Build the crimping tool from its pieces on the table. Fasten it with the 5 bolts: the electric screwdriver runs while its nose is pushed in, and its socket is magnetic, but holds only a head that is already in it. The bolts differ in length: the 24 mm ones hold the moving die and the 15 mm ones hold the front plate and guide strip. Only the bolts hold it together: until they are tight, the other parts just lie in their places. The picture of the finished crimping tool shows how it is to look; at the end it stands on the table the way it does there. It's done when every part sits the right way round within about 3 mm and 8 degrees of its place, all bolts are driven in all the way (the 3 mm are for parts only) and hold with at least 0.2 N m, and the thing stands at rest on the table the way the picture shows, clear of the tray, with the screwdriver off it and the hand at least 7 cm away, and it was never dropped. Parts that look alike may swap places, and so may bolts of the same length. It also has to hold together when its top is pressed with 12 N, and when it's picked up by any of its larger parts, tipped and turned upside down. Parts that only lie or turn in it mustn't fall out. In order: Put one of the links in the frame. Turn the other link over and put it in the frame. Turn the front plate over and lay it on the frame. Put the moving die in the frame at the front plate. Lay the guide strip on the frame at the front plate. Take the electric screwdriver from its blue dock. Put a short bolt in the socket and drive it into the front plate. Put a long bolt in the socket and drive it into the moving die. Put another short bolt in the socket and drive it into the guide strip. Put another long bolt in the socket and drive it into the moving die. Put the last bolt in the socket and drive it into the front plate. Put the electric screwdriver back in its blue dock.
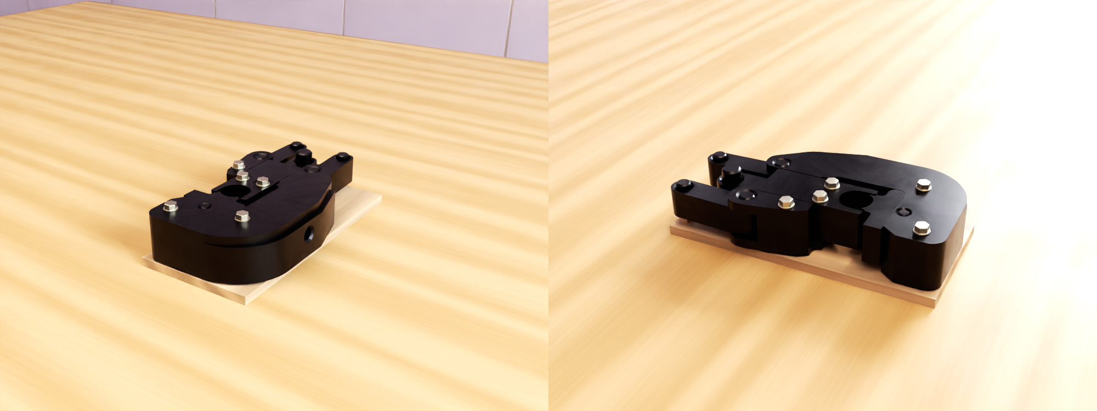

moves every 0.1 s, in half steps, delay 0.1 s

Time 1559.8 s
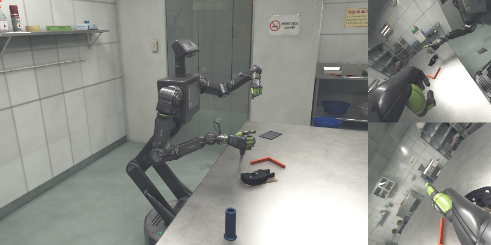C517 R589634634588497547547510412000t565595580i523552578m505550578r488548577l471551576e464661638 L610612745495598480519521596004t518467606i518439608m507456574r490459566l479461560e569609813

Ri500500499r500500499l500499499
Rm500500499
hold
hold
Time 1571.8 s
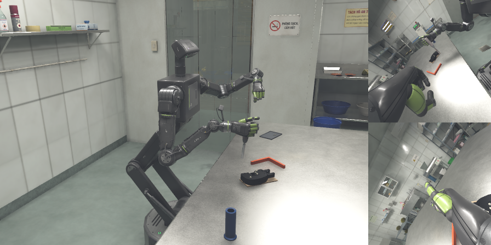C517 R595614638585495553553513416000t565595580i522552578m505550578r488549577l471550575e482659628 L617622745497598481512519597004t518467606i518439608m507456574r490459566l479461560e568613812

R559428536506480499500 L557588500504480499500
R559426536506478499500 L555586500506480499500
R559424536505478497500 L553584500506482499500
R557420536505478497500e597452474 L555584500503482497500
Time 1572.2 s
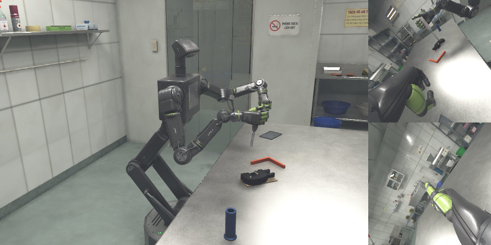C517 R608599647576491564565516426000t565595580i522552578m505550578r488549577l471550575e504652622 L629642746499599484497516599004t518467606i518439608m507456574r490459566l479461560e569619808

R558420538506478499500 L555584500503480497500
R560422540506478499500 L551580501506482499500
R562424539506480499500 L545572500505484497500
R559430536506480499500 L533554499503488497500
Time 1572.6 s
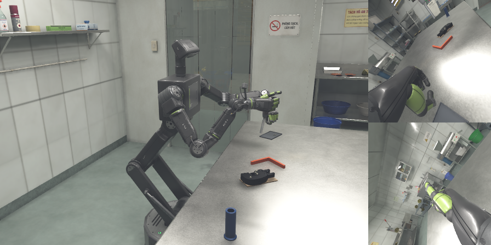C517 R621582656564486576577517438000t565595580i522552578m505550578r488548577l471550575e524640620 L641660746500599487484513598004t518467606i518439608m507456574r490459566l479461560e571625800

R550438532505482497500e560440495 L520534500502492498500
R536450523503488497500e542444485 L508512498
R521464514502492500500e525456482
R507480505
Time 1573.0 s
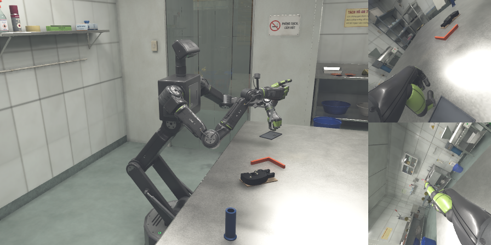C517 R631570663554482582584518448000t565595580i522552578m505550578r488548577l471550575e533629618 L646667746502599488480512597004t518467606i518439608m507456574r490459566l479461560e572626798

hold
hold
hold
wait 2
B500505500
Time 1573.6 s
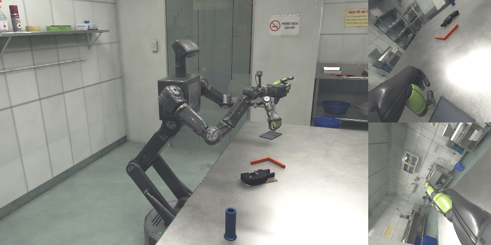C517 R632569663554482582584518449000t565595580i522552578m505550578r488548577l471550575e534628618 L646667746502599488480512597004t518467606i518439608m507456574r490459566l479461560e572626798

B501517500
B502531500
B503541501
B503544501
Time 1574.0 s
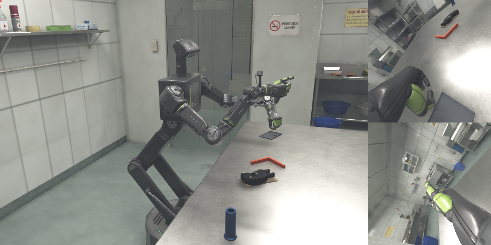C517 R635569670554482582584518449000t565595580i522552578m505550578r488548577l471550575e539628628 L649667753503599489480511597004t518467606i518439608m507456574r490459566l479461560e576626809

B502539500
B501528500
B501513500
L492492490502500500500
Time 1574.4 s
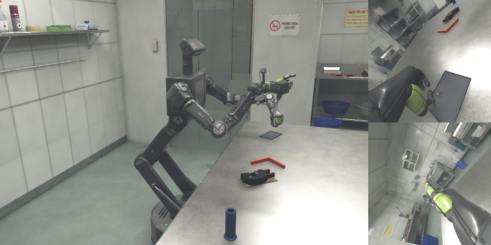C517 R642569687554482583584518449000t565595580i522552578m505550578r488548577l471550575e543628639 L656668770502599488479513597004t518467606i518439608m507456574r490459566l479461560e581626821

hold
hold
L501500506
hold
